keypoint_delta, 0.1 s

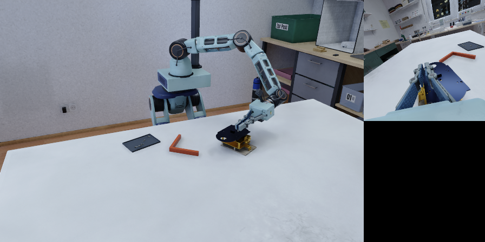R 245 550 1105, -74 20 -65, -66 2 75, 6. Base. Camera 663, 0 43 90, 100 1 0

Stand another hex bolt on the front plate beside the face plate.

R503513499496498503504498494 B500500500
